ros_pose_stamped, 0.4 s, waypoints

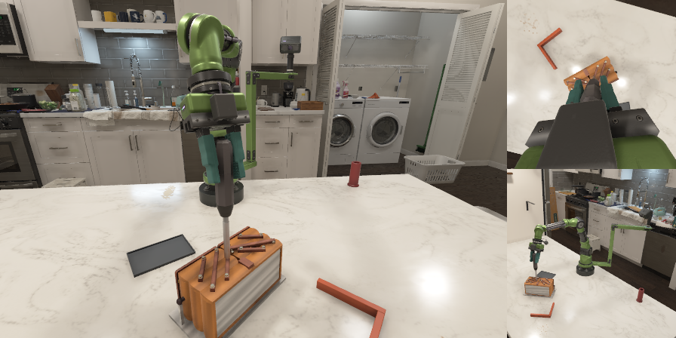R 371 -339 282, 32 -12 -94, -35 -94 0, 33. Camera 634 -599 417, -59 74 -33, 78 62 0
pose: {position: {x: 0.3707, y: -0.3391, z: 0.2820}, orientation: {x: 0.969, y: -0.172, z: 0.173, w: 0.032}}
gripper: {position: 0.0330}

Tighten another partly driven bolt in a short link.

pose: {position: {x: 0.3704, y: -0.3388, z: 0.2757}, orientation: {x: 0.969, y: -0.177, z: 0.172, w: 0.032}}
gripper: {position: 0.0230}
